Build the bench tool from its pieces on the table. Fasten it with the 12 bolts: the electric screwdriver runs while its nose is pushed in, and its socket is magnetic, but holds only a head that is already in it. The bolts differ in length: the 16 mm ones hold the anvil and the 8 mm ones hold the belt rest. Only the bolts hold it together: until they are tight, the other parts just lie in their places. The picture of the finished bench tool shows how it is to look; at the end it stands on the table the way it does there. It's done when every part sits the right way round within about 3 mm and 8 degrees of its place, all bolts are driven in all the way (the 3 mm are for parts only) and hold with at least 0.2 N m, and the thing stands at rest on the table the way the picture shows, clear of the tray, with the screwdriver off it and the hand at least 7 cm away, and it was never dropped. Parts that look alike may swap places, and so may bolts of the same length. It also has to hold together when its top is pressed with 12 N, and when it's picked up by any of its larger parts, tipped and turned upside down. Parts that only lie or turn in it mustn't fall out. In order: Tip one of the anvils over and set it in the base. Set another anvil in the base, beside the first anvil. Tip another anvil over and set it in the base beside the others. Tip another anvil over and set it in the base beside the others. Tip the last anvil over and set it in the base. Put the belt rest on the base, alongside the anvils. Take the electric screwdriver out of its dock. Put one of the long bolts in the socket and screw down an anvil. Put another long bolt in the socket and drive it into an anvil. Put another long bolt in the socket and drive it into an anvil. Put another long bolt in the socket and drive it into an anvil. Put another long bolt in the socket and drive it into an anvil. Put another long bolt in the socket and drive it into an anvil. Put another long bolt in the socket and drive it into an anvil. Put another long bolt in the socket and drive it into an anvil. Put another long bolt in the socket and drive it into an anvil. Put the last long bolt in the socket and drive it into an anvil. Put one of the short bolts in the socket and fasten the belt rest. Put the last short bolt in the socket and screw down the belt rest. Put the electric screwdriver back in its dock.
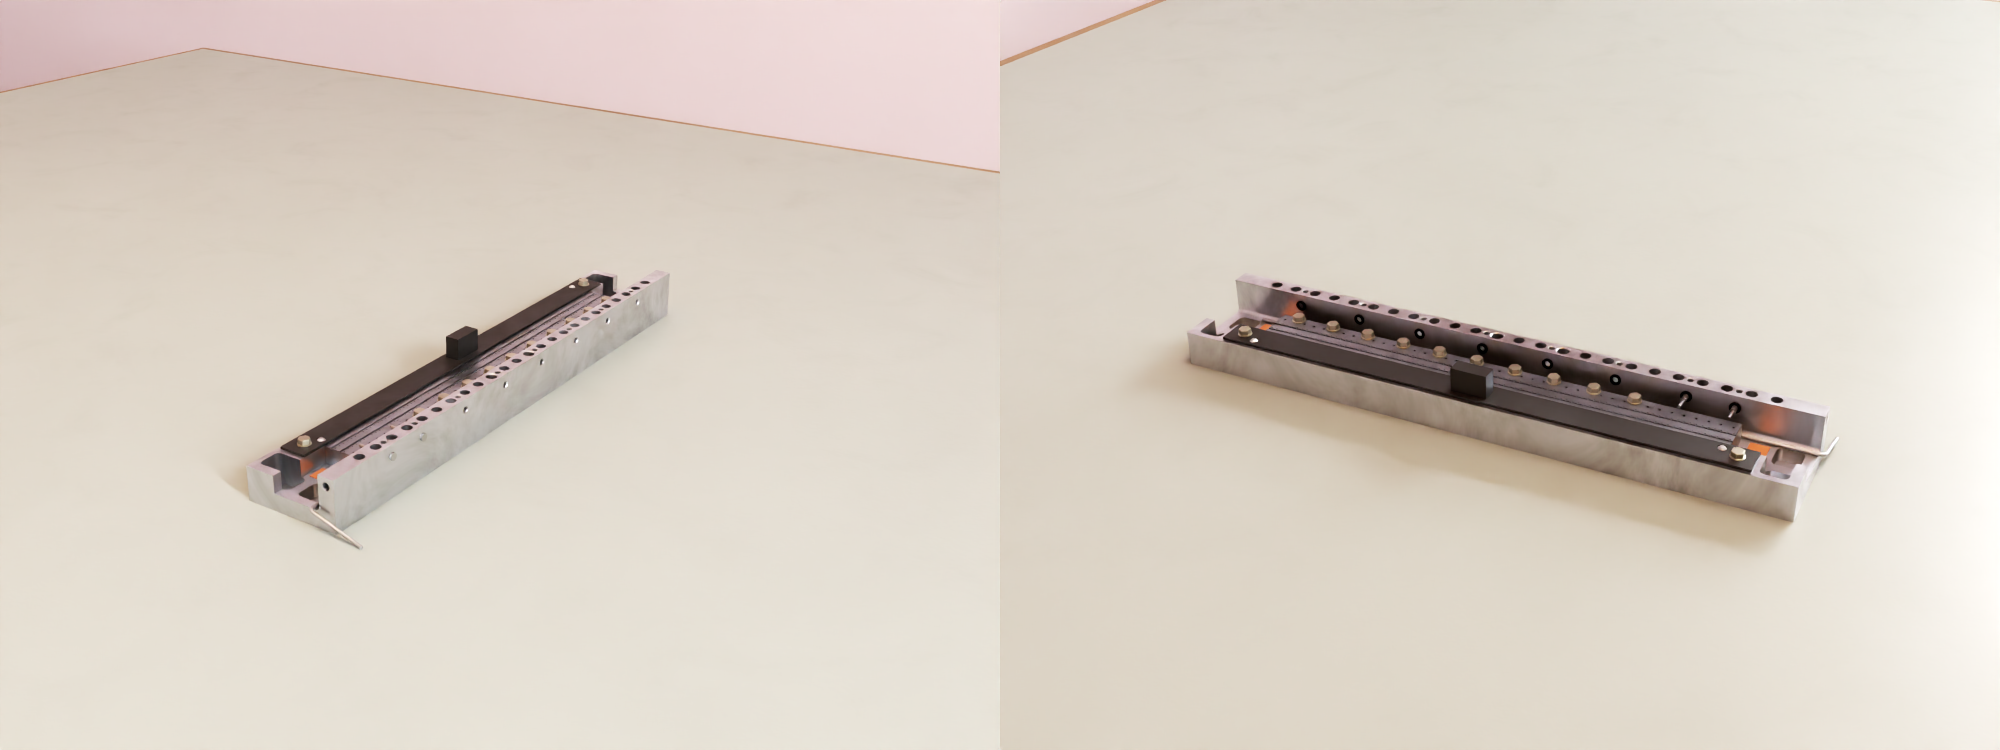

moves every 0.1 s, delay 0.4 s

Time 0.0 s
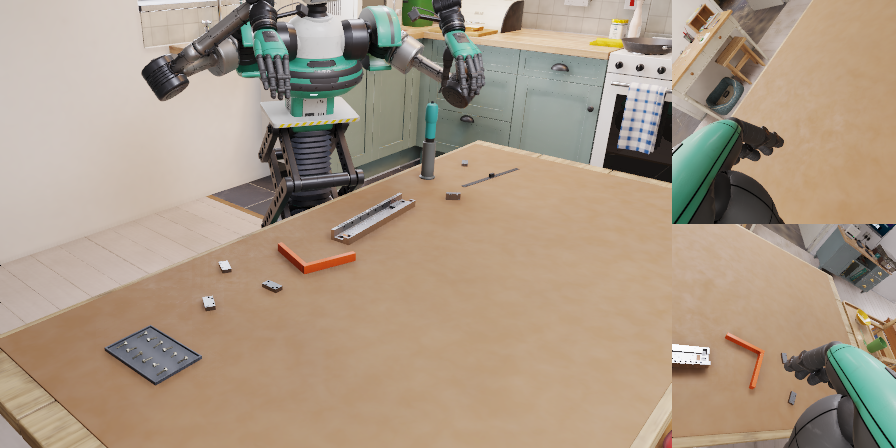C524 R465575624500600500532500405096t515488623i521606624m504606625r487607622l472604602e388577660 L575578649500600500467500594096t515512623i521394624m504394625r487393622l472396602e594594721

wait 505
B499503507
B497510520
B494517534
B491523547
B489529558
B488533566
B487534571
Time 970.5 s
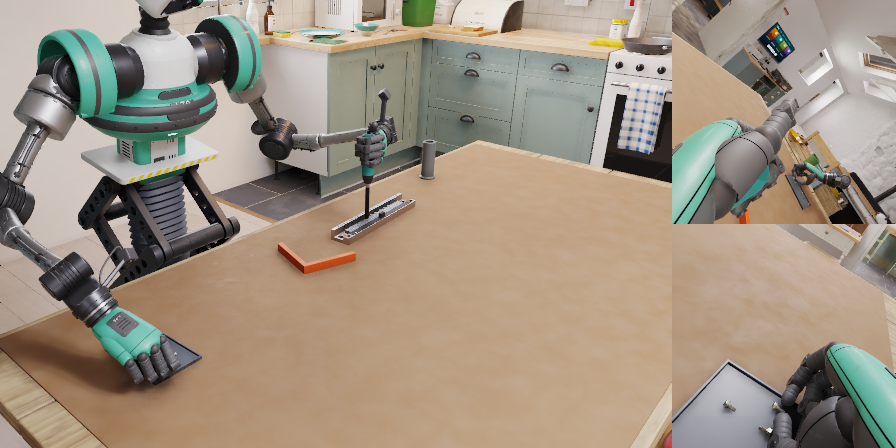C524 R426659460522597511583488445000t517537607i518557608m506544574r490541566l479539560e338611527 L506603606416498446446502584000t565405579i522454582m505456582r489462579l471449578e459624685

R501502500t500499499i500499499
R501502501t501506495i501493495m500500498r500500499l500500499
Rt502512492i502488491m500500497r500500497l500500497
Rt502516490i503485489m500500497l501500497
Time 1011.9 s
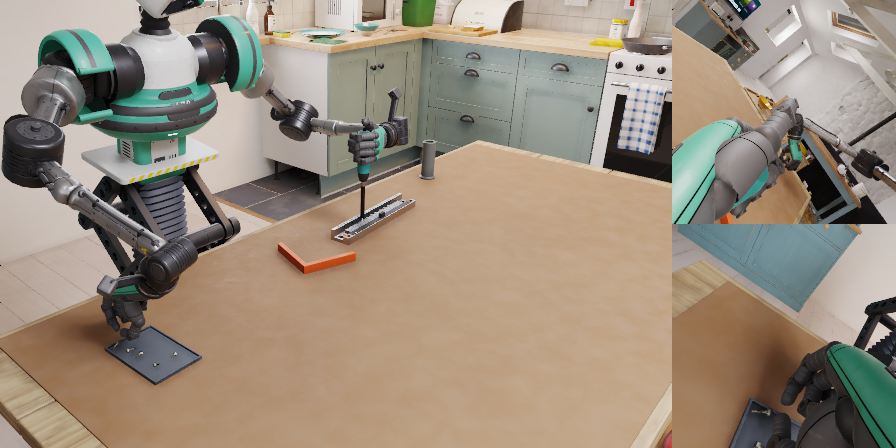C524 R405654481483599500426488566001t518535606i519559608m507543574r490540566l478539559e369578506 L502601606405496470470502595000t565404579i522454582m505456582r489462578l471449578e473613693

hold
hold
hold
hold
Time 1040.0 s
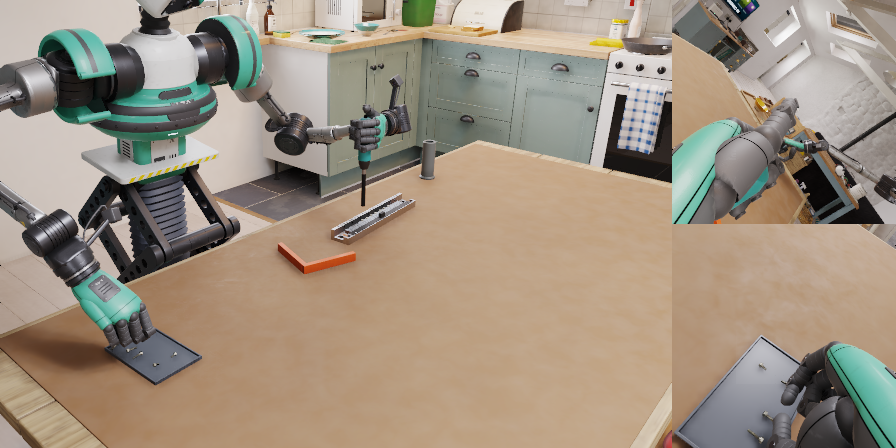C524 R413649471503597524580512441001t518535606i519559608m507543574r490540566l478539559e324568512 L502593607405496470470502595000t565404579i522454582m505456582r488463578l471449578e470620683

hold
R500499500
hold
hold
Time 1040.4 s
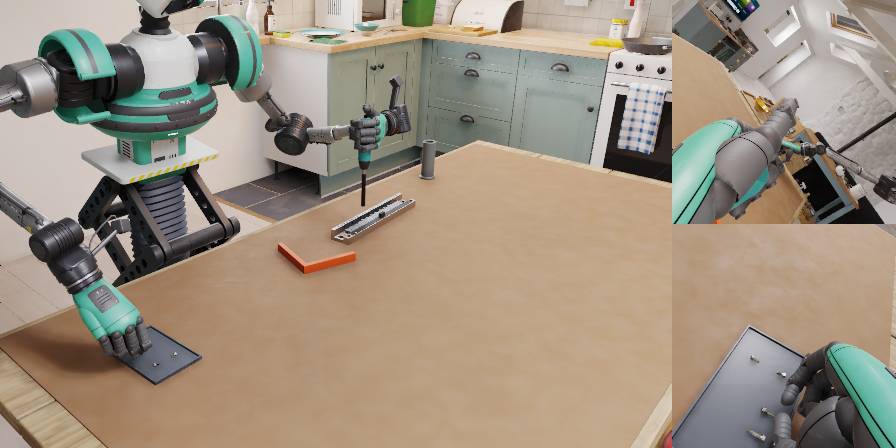C524 R412654471504597524577513438001t518535606i519559608m507543574r490540566l478539559e325569512 L502593607405496470470502595000t565404579i522454582m505456582r488463578l471449578e470620683

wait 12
R500500500
R500502501
R501504502
R501505502
R501505501
R502505501
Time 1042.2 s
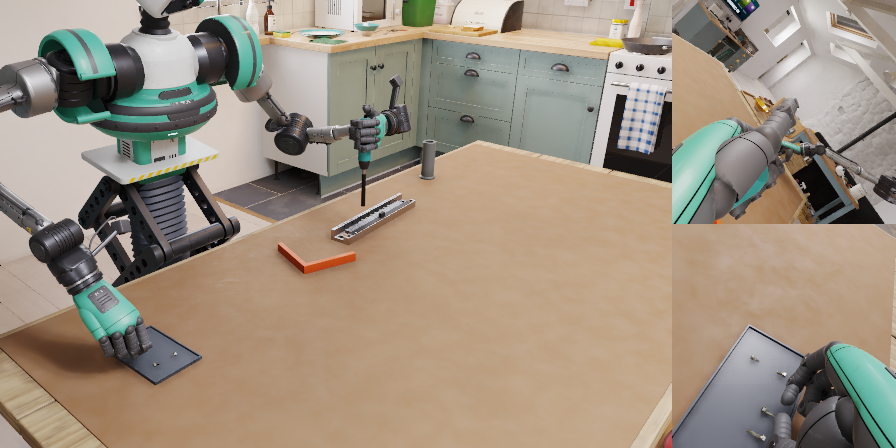C524 R412654471504597524577513438001t518535606i519559608m507543574r490540566l478539559e325569512 L502593607405496470470502595000t565404579i522454582m505456582r488463578l471449578e470620683

R502506501
R501505501
R500504500
R499504500
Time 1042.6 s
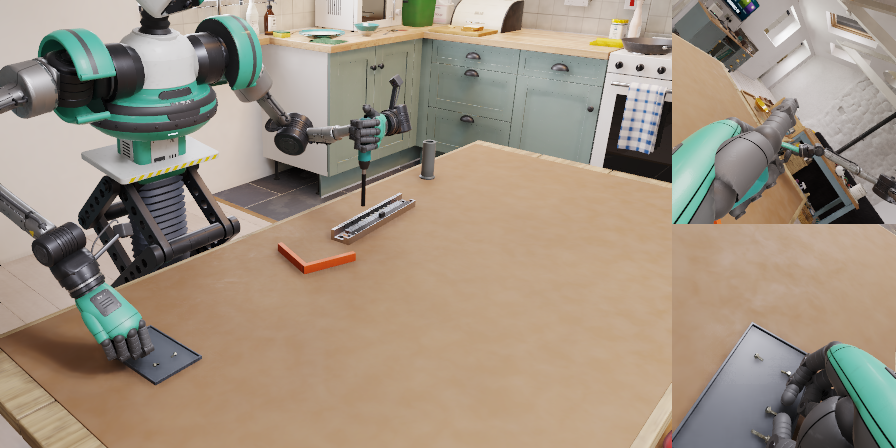C524 R413656471504597524577513438001t518535606i519559608m507543574r490540566l478539559e326570512 L502593607405496470470502595000t565404579i522454582m505456582r488463578l471449578e470620683

R499504500
R500503500
R500503500
R500502501
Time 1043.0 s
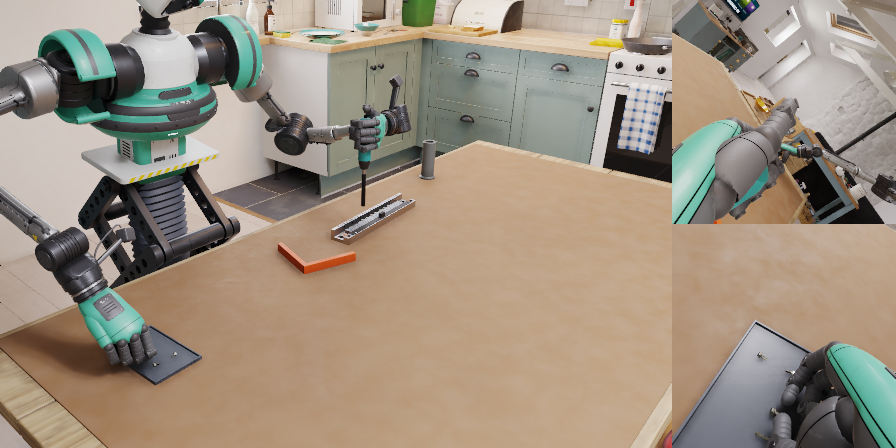C524 R413659472503597524577513438001t518535606i519559608m507543574r490540566l478539559e327570511 L502593607405496470470502595000t565404579i522454582m505456582r488463578l471449578e470620683

R500502501500501500500
R500500500500500500500
R499499500
hold
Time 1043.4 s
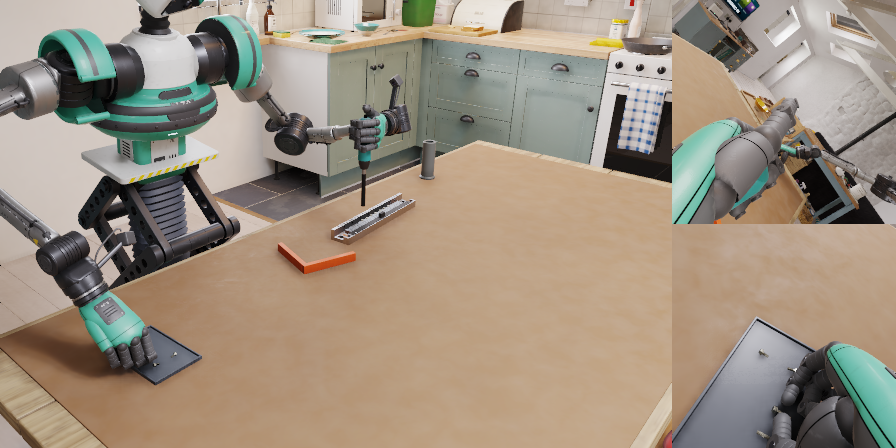C524 R414660471504597524577513438001t518535606i519559608m507543574r490540566l478539559e328571511 L502593607405496470470502595000t565404579i522454582m505456582r488463578l471449578e470620683

Ri499500500
hold
hold
hold
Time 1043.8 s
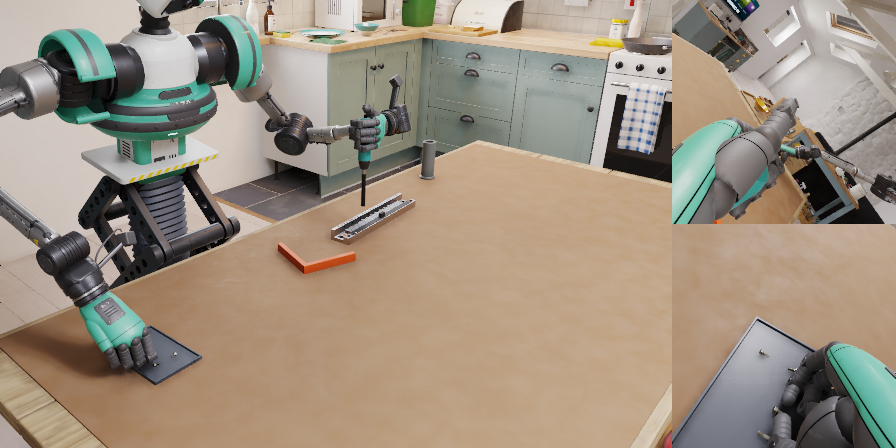C524 R414660471504597524577513438001t518535606i518559608m507543574r490540566l478539559e327571511 L502593607405496470470502595000t565404579i522454582m505456582r488463578l471449578e470620683

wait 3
R500500500
R500501500
hold
R499501501500501500500t500501500i500498500
Rt500504500i501496501
R499501500500500500500i501496501
R500501500t500503500i501495500
Rt500503500i500496500
Rt500503500
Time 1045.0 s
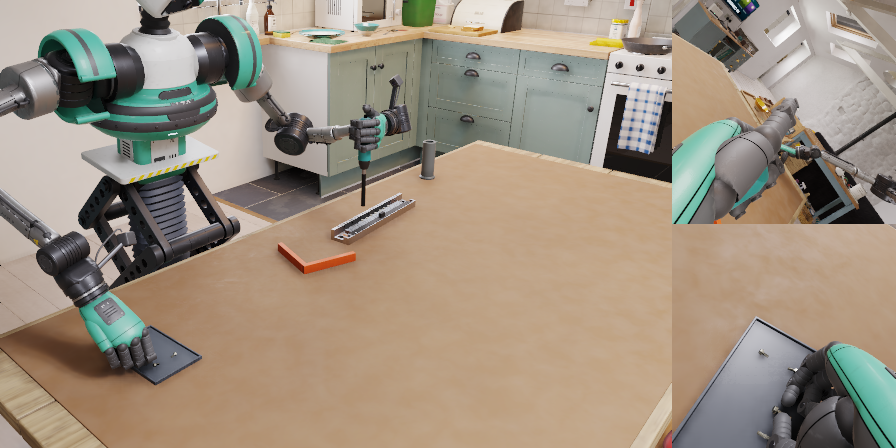C524 R414660472504597524577512437000t518537607i519555608m507543574r490540566l478539559e327571511 L502593607405496470470502595000t565404579i522454582m505456582r488463578l471449578e470620683

Rt500501499i500498499
Rt500503497i500496497m500500498r500500499l500500499
Rt500504497i501495497r500501498l500500498
Rt500505497m500500497
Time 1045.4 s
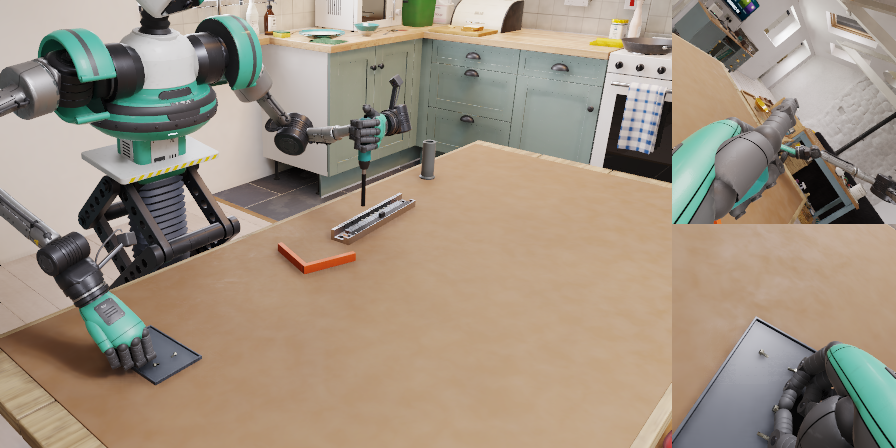C524 R414660472504597524577512437000t518539607i519552608m507543574r490540566l478539559e328571511 L502593607405496470470502595000t565404579i522454582m505456582r488463578l471449578e470620683

Rt500506497i501495497m500500497r500501498l501500498
Rt500507497i501494497r500500498
Rm500501498r500500498l500501498
Rt501508496i502493496m500501498r500500498
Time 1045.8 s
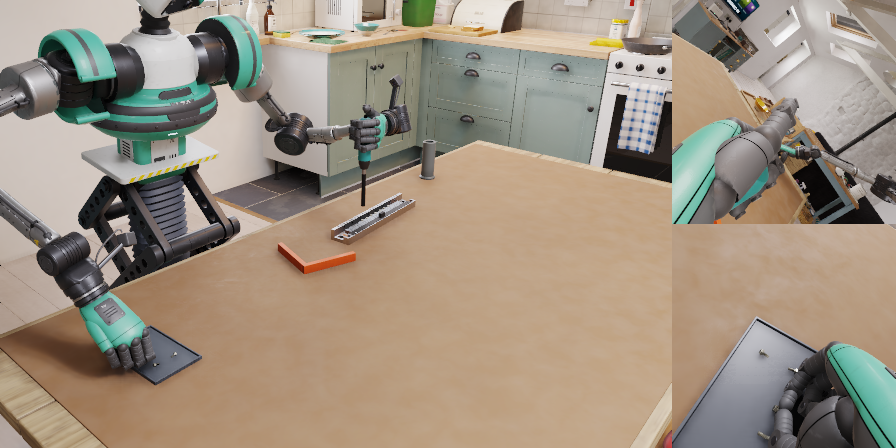C524 R414660472504597524577512437000t518539606i519552608m507543572r490541564l478539558e328571511 L502593607405496470470502595000t565404579i522454582m505456582r488463578l471449578e470620683

Ri502492495
Rt501509495m500500499r500500499l500500499
Rt501510494i498492495m500500499r500500499
R500500500t502510494
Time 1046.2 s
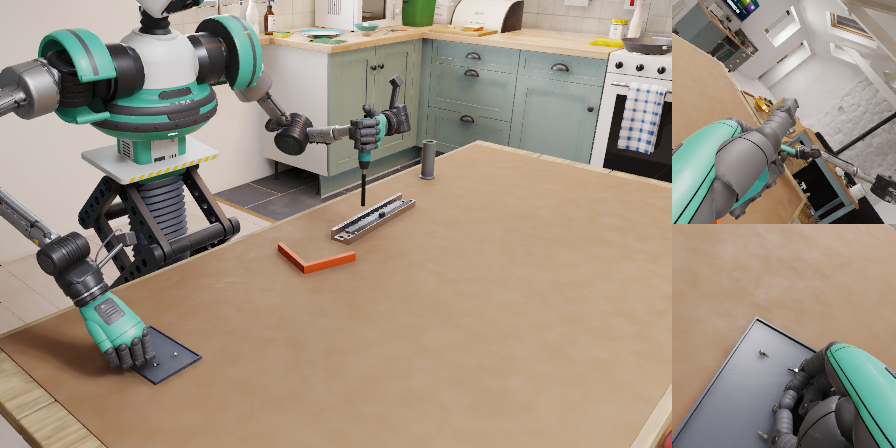C524 R414660472504597524577512437000t518539607i522552608m507544569r490541561l478540555e328571511 L502593607405496470470502595000t565404579i522454582m505456582r488463578l471449578e470620683

Rm500500499r500501499
Rt503511494i499491494m500500499r500501499l500500499e494515506
Rt503512493i499490493m500500499
Rm500500499r500500499
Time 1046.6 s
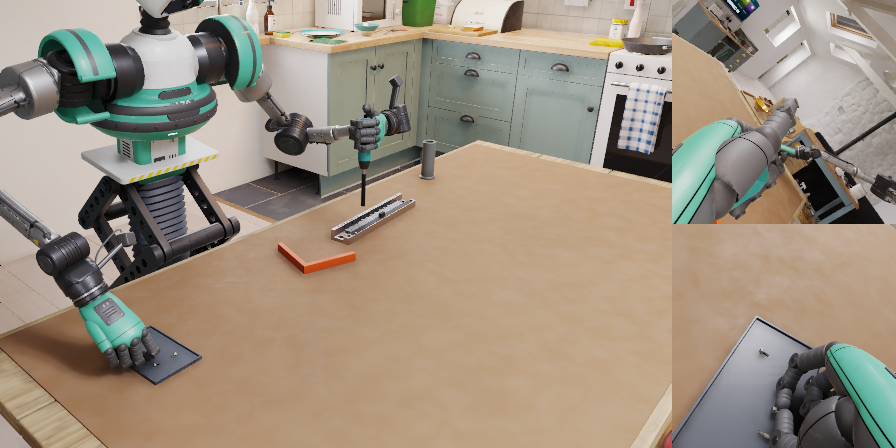C524 R414660472504597524577512437000t517540606i522551608m507544568r490541560l478540555e327571511 L502593607405496470470502595000t565404579i522454582m505456582r488463578l471449578e470620683

Ri502488492m500500499l501501499
R500498500t503513492m500500499r500500499
R500495500t503514492i502487491m500500499
R500492499t503514491m500500499r500501499l500500499
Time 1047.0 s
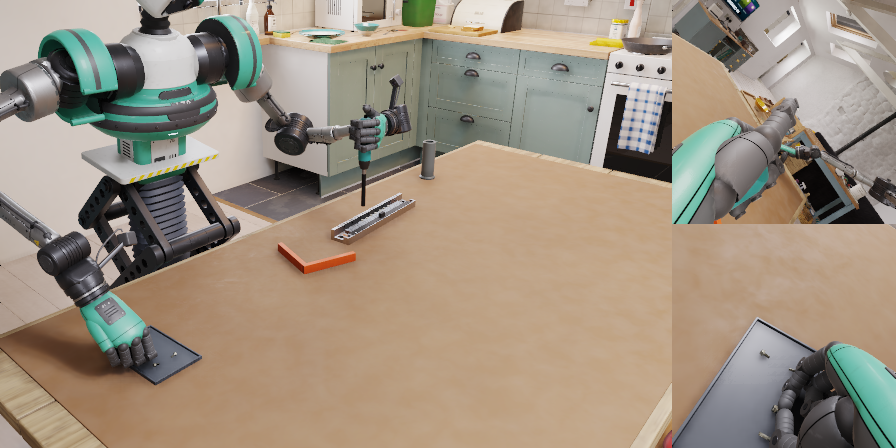C524 R414660472504597524577512437000t517540606i520552608m507544567r490542559l478540554e326575513 L502593607405496470470502595000t565404579i522454582m505456582r488463578l471449578e470620683

R500489499t503515491i503486490m500500499
R500488500t503515490i503486489m500500499r500501499
R500489501t503516490i503485489m500501499r499500499
R499493501t503517489i503485488m500501499r499500499l500501499
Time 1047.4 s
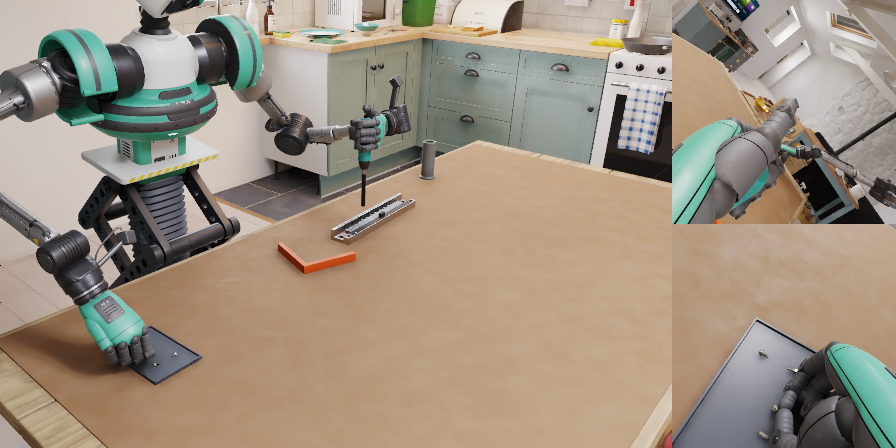C524 R414658471504597524577513437000t517540607i519552608m507544565r490542558l479541553e326574513 L502593607405496470470502595000t565404579i522454582m505456582r488463578l471449578e470620683

Ri504484488m500500499r500500499
R500499500
Rm500500499r500501499
hold
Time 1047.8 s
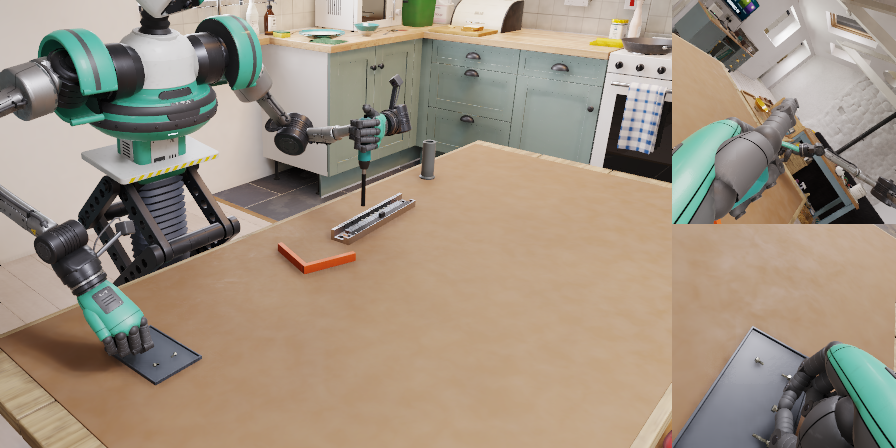C524 R413654472504597524577512437000t517540607i519552608m507545564r490543557l478542552e324572513 L502593607405496470470502595000t565404579i522454582m505456582r488463578l471449578e470620683

Rt504517489
hold
hold
hold
Rt503517489
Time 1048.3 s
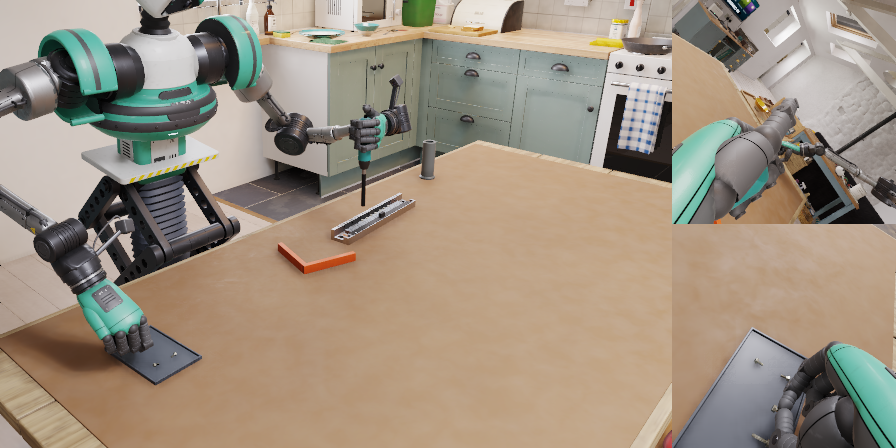C524 R414654472504597524577512437000t517540607i519552608m507545563r490543556l478542551e324572513 L502593607405496470470502595000t565404579i522454582m505456582r488463578l471449578e470620683

hold
hold
hold
Ri504484487
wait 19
Rt503516490
hold
hold
hold
hold
hold
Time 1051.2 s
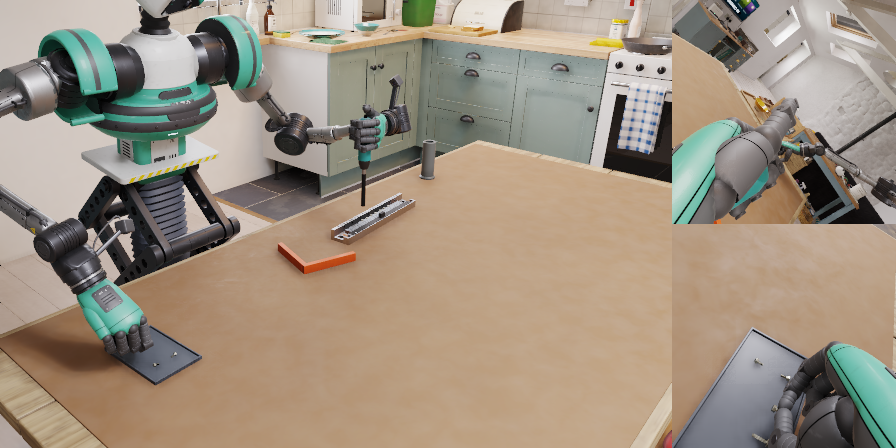C524 R414654472504597524577512437000t518540607i519552608m507545563r490543556l478542551e324572513 L502593607405496470470502595000t565404579i522454582m505456582r488463578l471449578e470620683

hold
hold
hold
Rt502516490i504484486
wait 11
Ri504483486
hold
hold
R500498500 L499499499
R501490501 L497496492
R503480503501500499500 L495492484
R509478507504500497500 L493487473
R517482511507500495500 L490484464
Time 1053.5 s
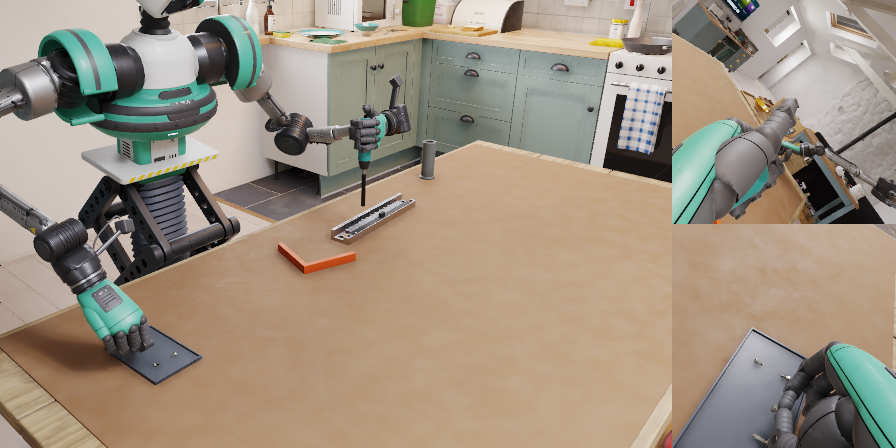C524 R414653472504597524577513437000t518540607i519552608m507545563r490543556l478542551e324572513 L502593606405496470470502595000t565404579i522454582m505456582r488463578l471449578e470620683

R521489515508499493500 L489481459
R522495517509499492500 L489480458
R522498518509500492500 L489480458
R523497517509500492500 L489480458
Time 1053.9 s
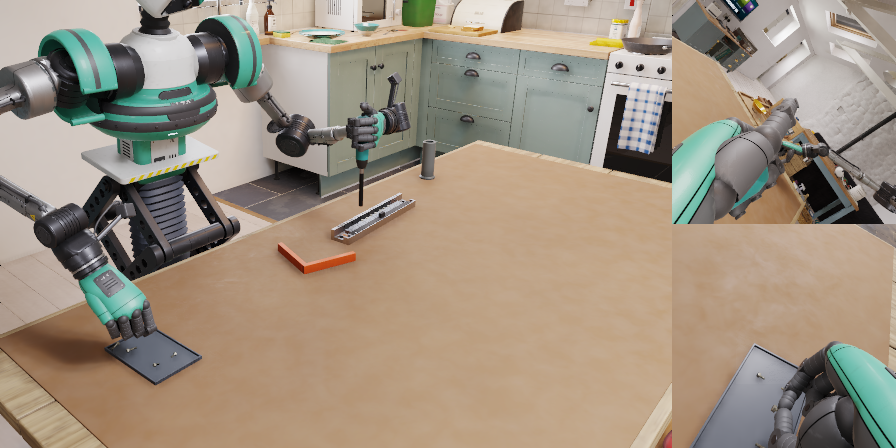C524 R418646475508595529577513438000t518540607i519552608m507545563r490543556l478542551e324571513 L499588596405496470470502595000t565404579i522454582m505456582r488463578l471449578e472620677

R523495517509500492500 L489481458500499500500
R522495516509500492500 L488481457
R522495517510499492500 L488481457
R523494517510499492500t502516491 L488480457
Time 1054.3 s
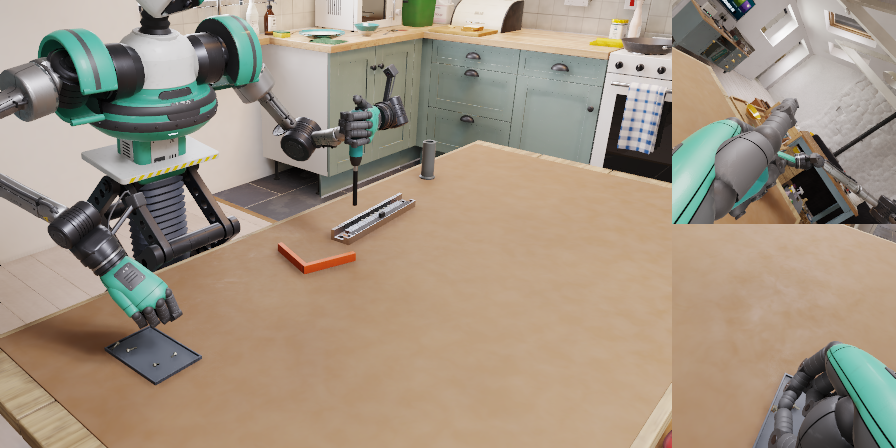C524 R429643484520588543579511440000t518540607i519552608m507545563r490543556l478542551e327574512 L494579575404496471471502596000t565404579i522454582m505456582r488463578l471449578e477619667

R523494518509500492500 L488480457
R522496519509500492500 L489481457
R522497519509500492500 L489482459
R521497519509500492500i504483485e510509499 L489484463
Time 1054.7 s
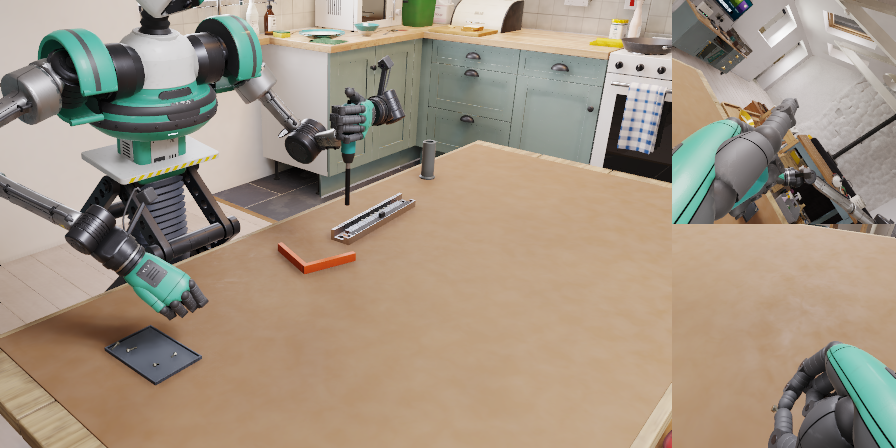C524 R439641490528580554581511442000t518540607i519552608m507545563r490543556l478542551e331578511 L490572559404496471471502596000t565404579i522454582m505456582r488463578l471449578e481616653

R521497520509500492500 L492494474
R522495519509500492500 L496505486
R521496519509500492500 L499508494
R521495518509500492500
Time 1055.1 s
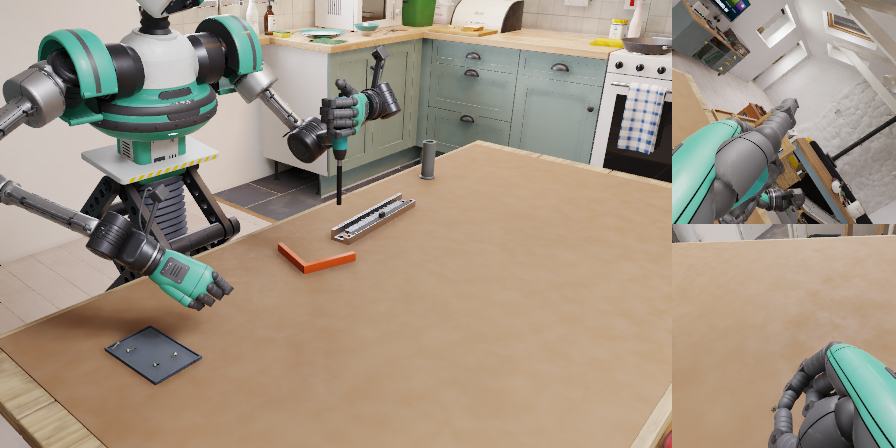C524 R448639499536568564582509444000t518540607i519552608m507545563r490543556l478542551e335583511 L485565541404496471471502596000t565404579i522454581m505456582r488463578l471449578e483611640

R521496518509499492500
R521495519509499492500
R522495518509500492500
R523496518509500492500 L500499501
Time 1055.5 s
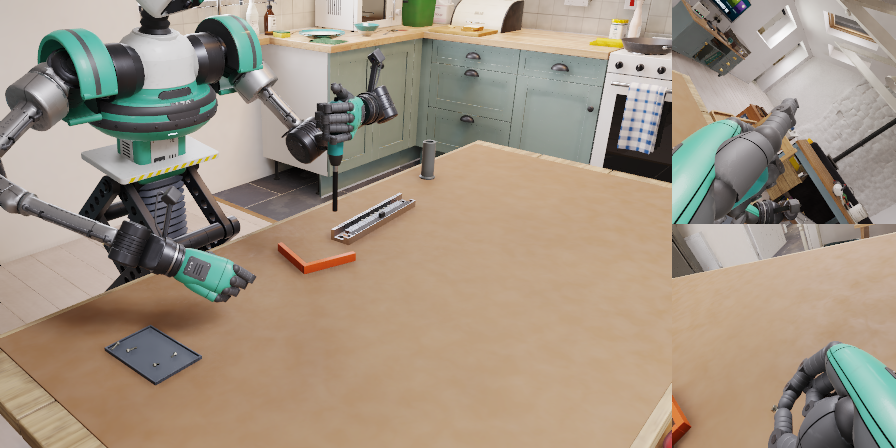C524 R459637509544552573584507446000t518540607i519552608m507545563r490543556l478542551e340589512 L484567537405496470470502595000t565404579i522454581m505456582r488463578l471449578e482611637

R523496519509500492500
R523495519509500492500
R524494518509500492500e518517509
R524495518509500492500
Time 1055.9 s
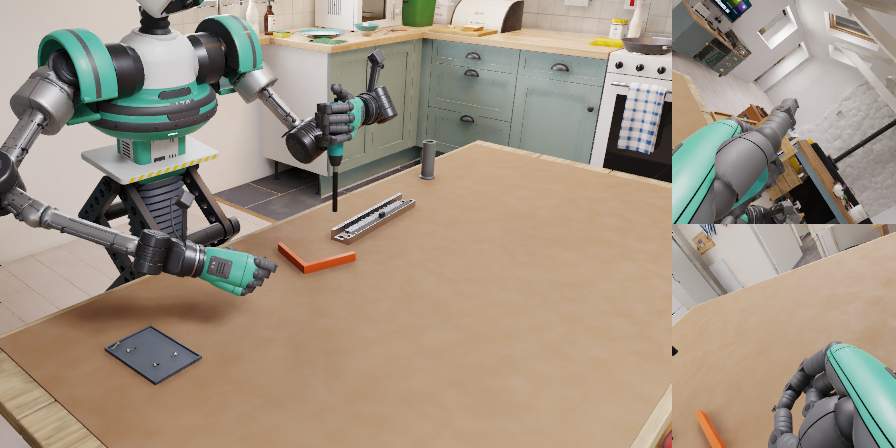C524 R469634517548536580585504447000t518540607i519552608m507545563r490543556l478542551e346598514 L484567537405496470470502595000t565404579i522454581m505456582r488463578l471449578e482611637

R523496519509500492500e520523516
R522497520509500493500
R522497521509500493500e521523522
R523496520509500492500
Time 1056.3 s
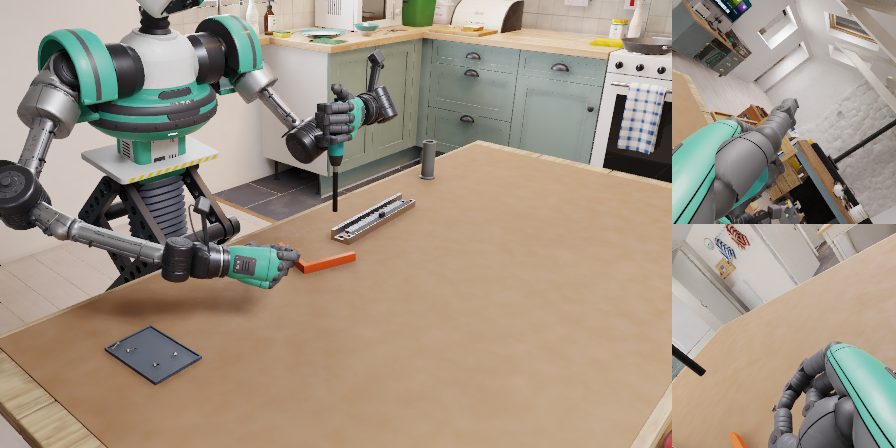C524 R479632524551521584585501448000t518540607i519552608m507545563r490543556l478542551e354606519 L484567537405496470470502595000t565404579i522454581m505456582r488463578l471449578e482611638

R523498521509500492500e525521528
R523498521509500492500
R523497519509500492500
R522495517508500493500e526511525
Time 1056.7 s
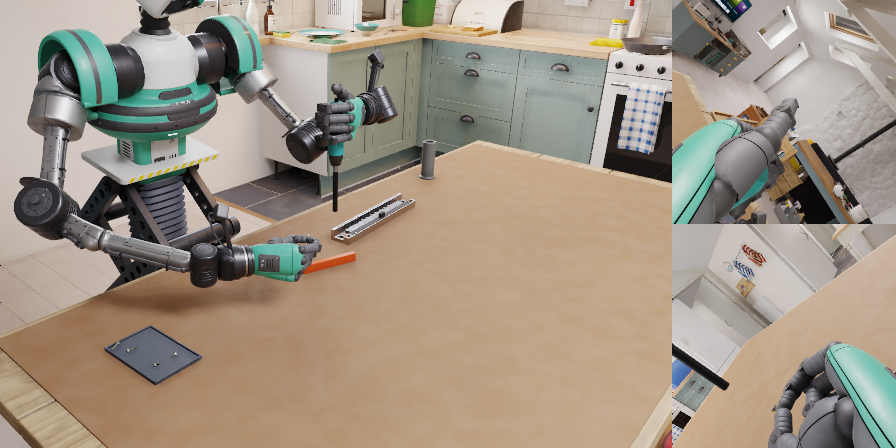C524 R489630533551503586586499449000t518540607i519552608m507545563r490543556l478542551e364616528 L484567537405496470470502595000t565404579i522454581m505456582r488463578l471449578e482611638

R515490512505500495500
R508486506503500498500
R503488501501501499500
hold
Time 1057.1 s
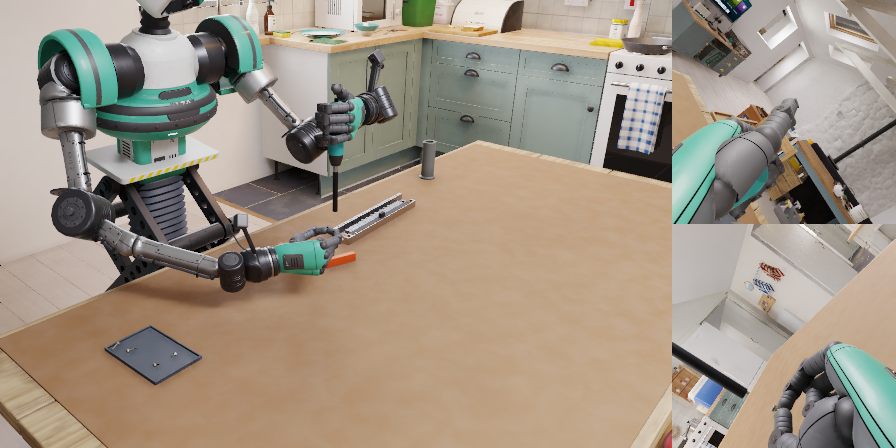C524 R500628542550485585586496449000t518540607i519552608m507545563r490543556l478542551e376622539 L484567537405495470470502595000t565404579i522454581m505456582r488463578l471449578e482611638

hold
hold
hold
hold
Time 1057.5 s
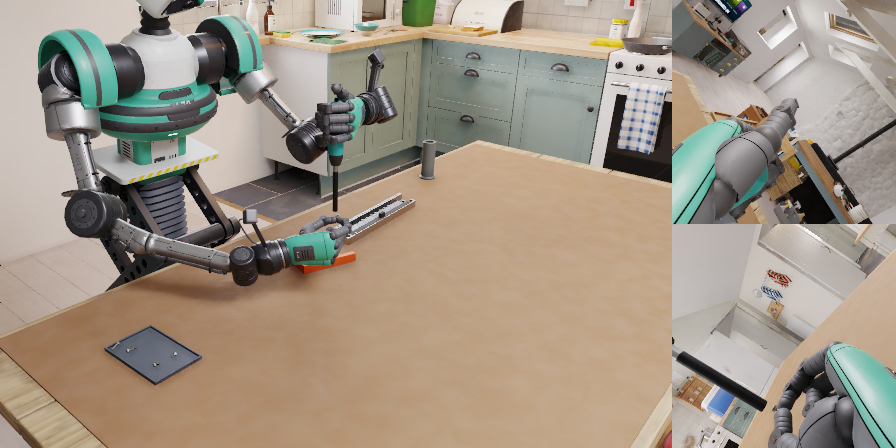C524 R501624542550483585585495448000t518540607i519552608m507545563r490543556l478542551e378623541 L484567537405496470470502595000t565404579i522454581m505456582r488463578l471449578e482611637

hold
hold
hold
hold
hold
hold
hold
Rt501515491
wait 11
Ri504483484
hold
hold
hold
hold
hold
hold
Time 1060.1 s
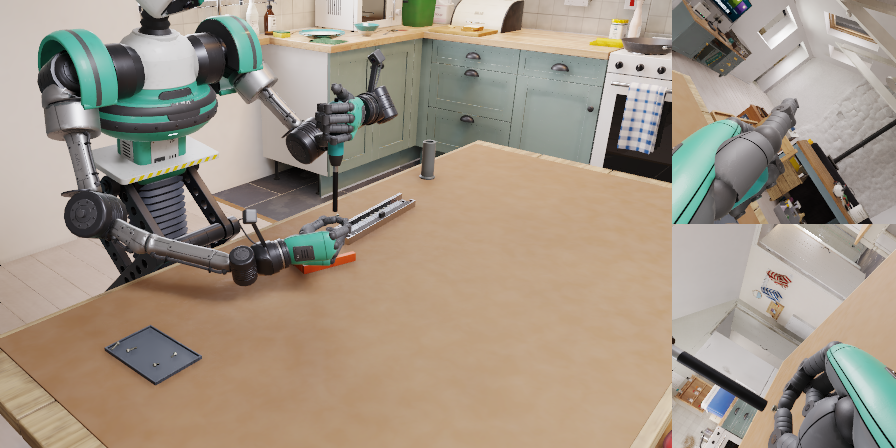C524 R501624542551483585585495448000t518540607i519552608m507545563r490543556l478542551e378623541 L484567537405495470470502595000t565404579i522454581m505456582r488463578l471449578e482611637

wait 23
Rt501515492
hold
hold
L500499500500499499500
R499499500500502500500 L500500499500496499500
R498499500500504500500 L501500498500492500500
R497500500500506500500 L501499497500487499500
R496500501500507500500 L502499496500485499500
R496499501500506500500 L502498495500484500500
R497499500500504500500 L501498495500485500500
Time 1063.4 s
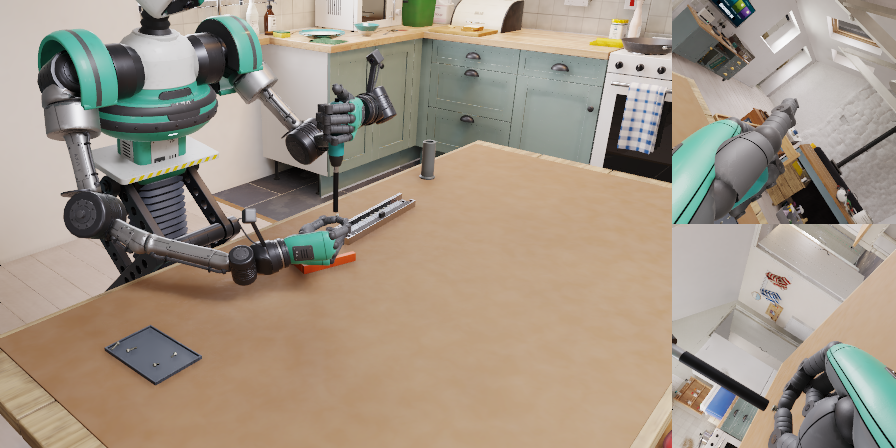C524 R501624542554483583583495445000t518540607i519552608m507545563r490543556l478542551e376623541 L485567536408495462462502592000t565404579i522454581m505456582r488463578l471449578e482613639

L500499497500489499500
R500500500 L500499498500493499500
L500499499500496500500
hold
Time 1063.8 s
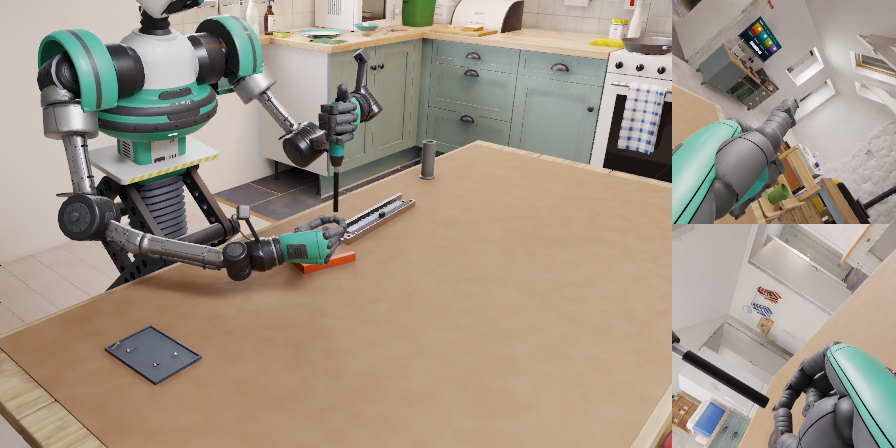C524 R500624542560483578579495439000t518540607i519552608m507545563r490543556l478542551e372625544 L486567533417495444444502583000t565404579i522454581m505456582r488463578l471449578e479616644

hold
Ri504482484
hold
hold
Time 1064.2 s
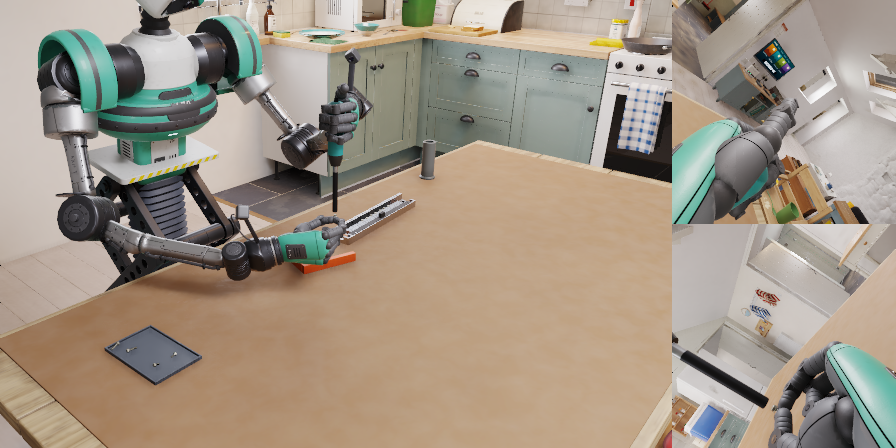C524 R500624542560483578579495439000t518540607i519552608m507545563r490543556l478542551e372626544 L487567532421495438438503579000t565404579i522454581m505456582r488463578l471449578e478617646

L500499500501500499500
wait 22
Ri504482483
hold
hold
hold
Rt501514492
hold
hold
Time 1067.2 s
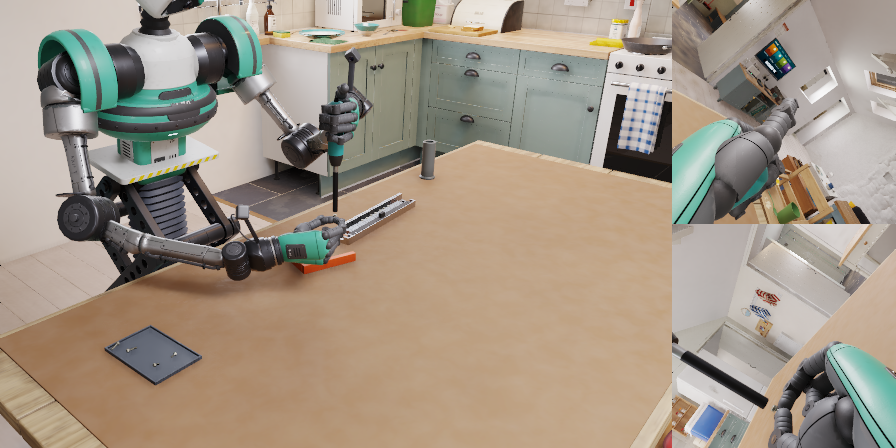C524 R500624542560483578579495439000t518540607i519552608m507545563r490543556l478542551e372626544 L487567532421496438438502579000t565404579i522454581m505456582r488463578l471449578e479617646

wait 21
R500497500
R500495501
R500495501
R500497501
R499497501
R498498500
R498499499
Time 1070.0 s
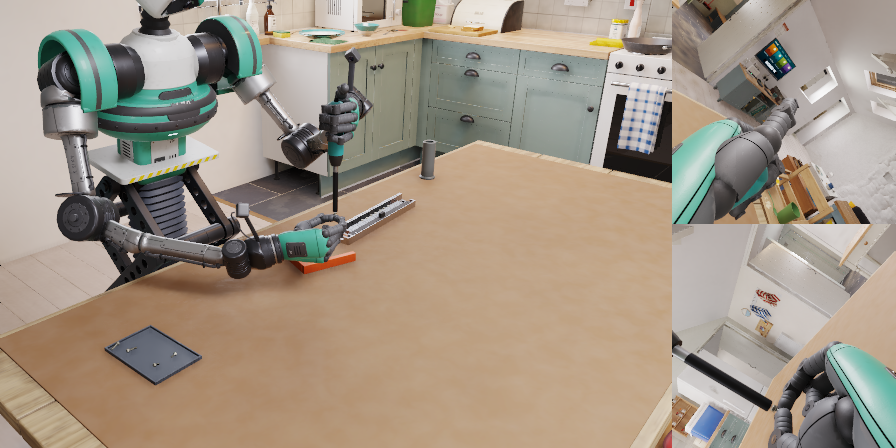C524 R500623542560483578579495439000t518540607i519552608m507545563r490543556l478542551e372625543 L487567532421496438438502579000t565404579i522454581m505456582r488463578l471449578e479617646

R499499498
R501499499
R502499501
hold
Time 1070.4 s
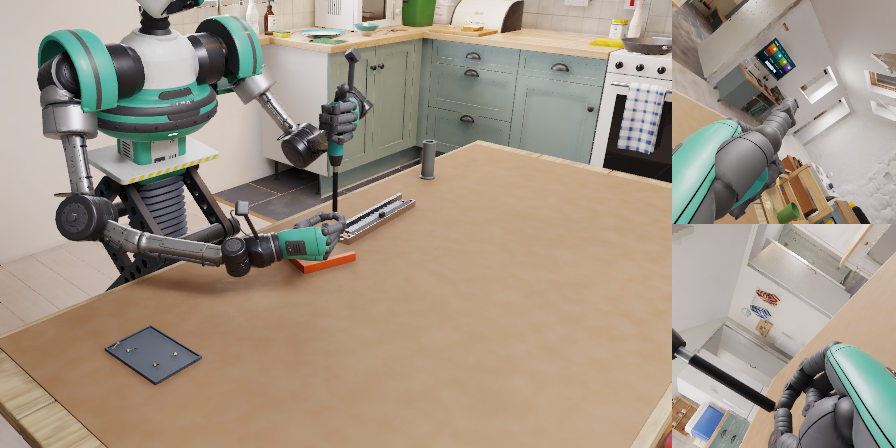C524 R500622542560483578579495439000t518540607i519552608m507545563r490543556l478542551e372625543 L487567532421496438438502579000t565404579i522454581m505456582r488463578l471449578e479617646

R500500502 L499499501
R499499501
R499499499
R499499499
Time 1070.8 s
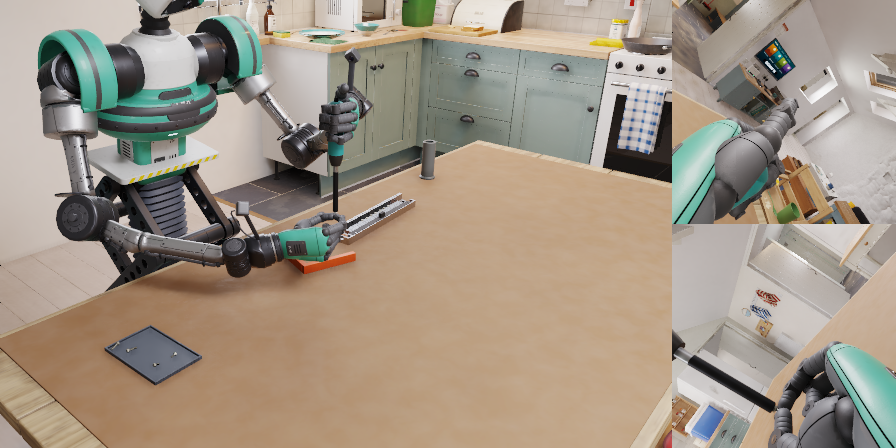C524 R500622542560483578579495439000t518540607i519552608m507545563r490543556l478542551e372625543 L487567532421496438438502579000t565404579i522454581m505456582r488463578l471449578e479617646

R499498500
hold
R499497500
hold
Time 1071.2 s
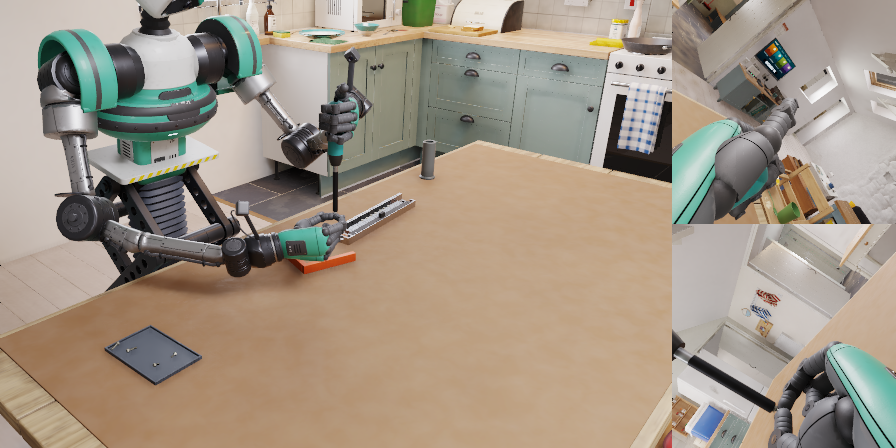C524 R500622542560483578579495439000t518540607i519552608m507545563r490543556l478542551e372625543 L486567532421496438438503579000t565404579i522454581m505456582r488463578l471449578e479617646

R500498500
hold
hold
hold
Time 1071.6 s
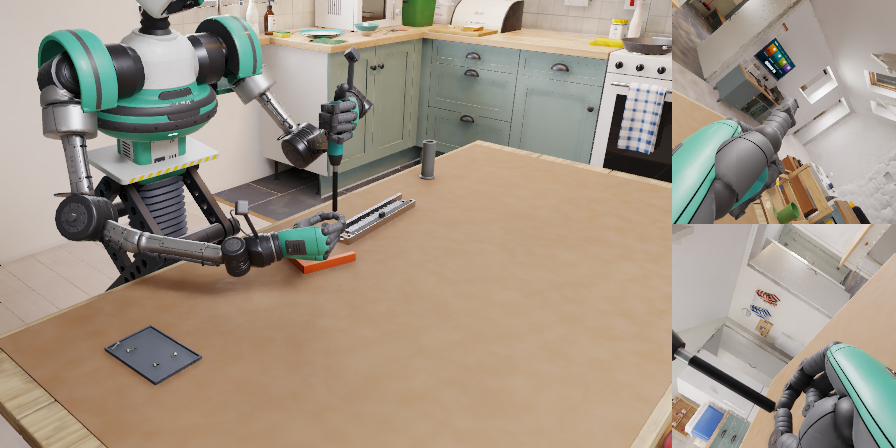C524 R500622542560483578579495439000t517540607i519552608m507545563r490543556l478542551e372625543 L486567532421496438438503579000t565404579i522454581m505456582r488463578l471449578e479617646

hold
hold
hold
hold
hold
hold
hold
hold
hold
hold
hold
Rt502514493
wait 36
R499499500500505500500
R499500501500511500500
R498499502500515500500
R498498502500516500500
R499498501500512500500
Rt503514493
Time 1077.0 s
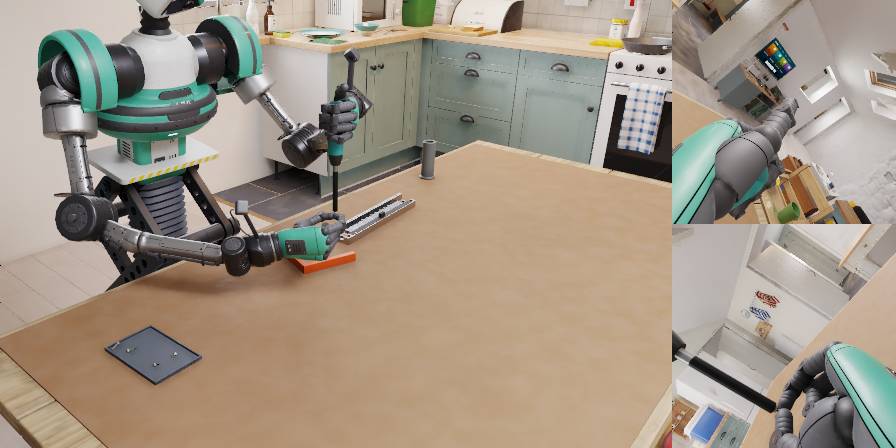C524 R500622541564483575575495435000t517540607i519552608m507545563r490543556l478542551e370627546 L487567532421496438438502579000t565404579i522454581m505456582r488463578l471449578e479617646

R500499501500496500500
R501499500500488500500
R501499499500483500500
R501499499500482500500e513484472
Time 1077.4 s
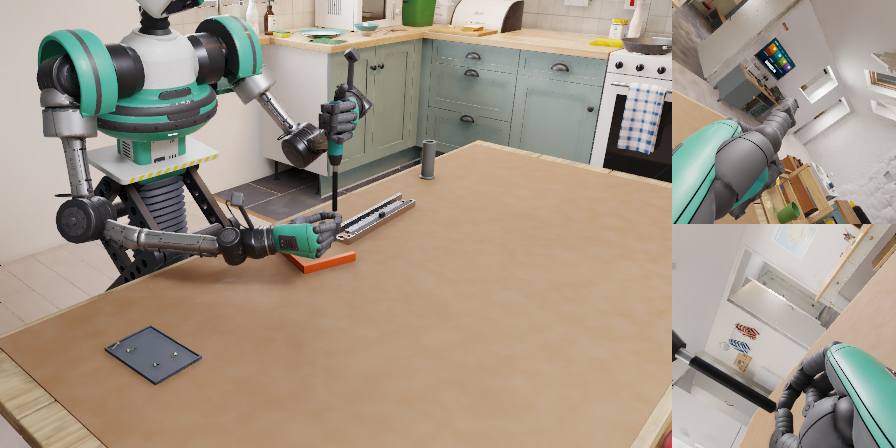C524 R500622542577483561562495421000t517540607i519552608m507545563r490543556l478542551e367630554 L486567533421496438438503579000t565404579i522454581m505456582r488463578l471449578e479617646

R501499499500481500500
R501499499500481500500
R501500499500484501500
R501499499499489500500
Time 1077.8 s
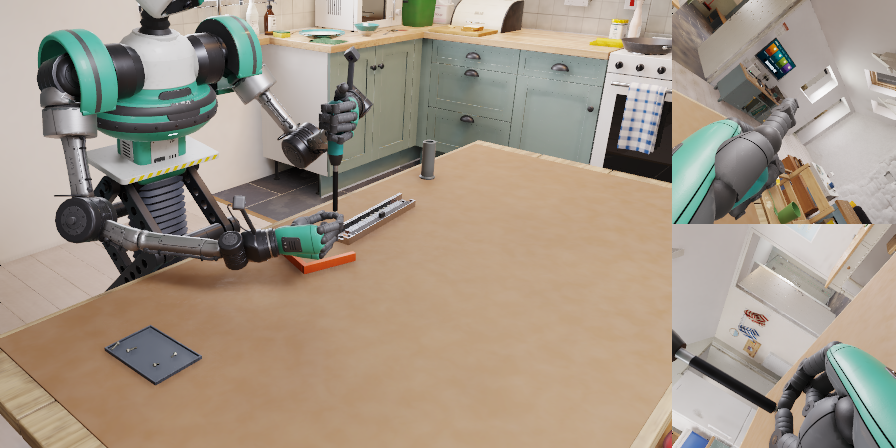C524 R500622542562482577577495437000t517540607i519552608m507545563r490543556l478542551e371626544 L487567532421496438438502579000t565404579i522454581m505456582r488463578l471449578e479617646

R500498500499494500500
R499498500
hold
hold
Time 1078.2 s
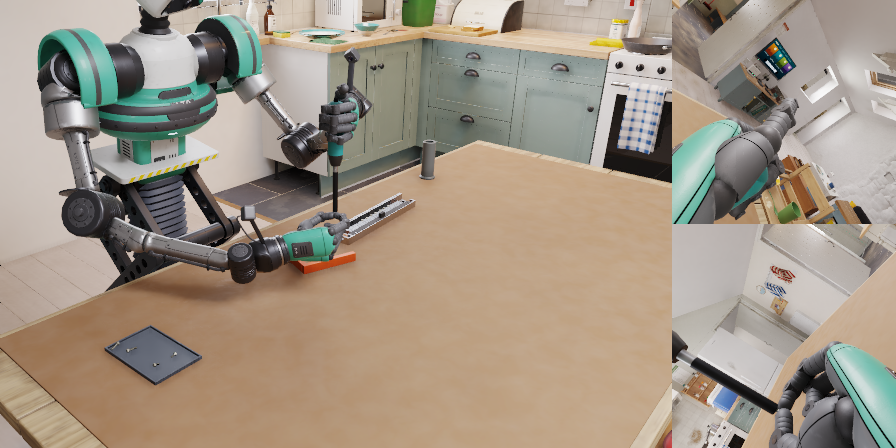C524 R500622542544482588589496455000t517540607i519551608m507545563r490543556l478542551e379620538 L487567532421496438438502579000t565404579i522454581m505456582r488463578l471449578e479617646

hold
hold
hold
hold
